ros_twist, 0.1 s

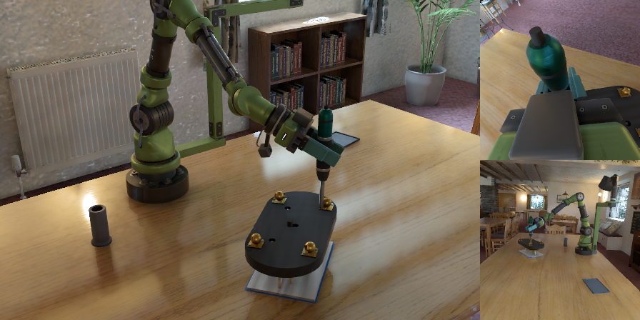R 502 166 235, 73 52 -45, 58 -81 0, 35. Camera 1268 -612 718, -74 52 -42, 58 81 -2

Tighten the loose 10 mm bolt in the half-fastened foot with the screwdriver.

twist: {linear: {x: -0.001, y: 0.001, z: 0.016}, angular: {x: 0.00, y: 0.00, z: 0.00}}
gripper: {position: 0.000}
